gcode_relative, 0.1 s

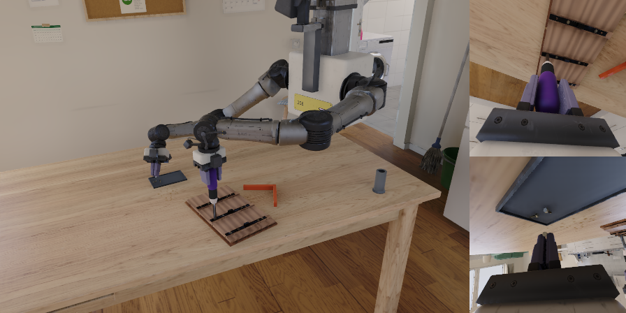R 690 -307 55, 44 47 -77, -73 69 1, 2. L 653 88 186, 0 -1 -100, -100 -2 0, 34. Base. Camera 1193 999 763, -52 -74 -43, -81 59 -4

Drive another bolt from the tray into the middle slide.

T1 G91 G1 X0.0 Y0.0 Z0.0 A0.0 B0.0 C0.0 S3.7
T2 G91 G1 X0.0 Y0.0 Z0.0 A0.0 B0.0 C0.0 S1.4
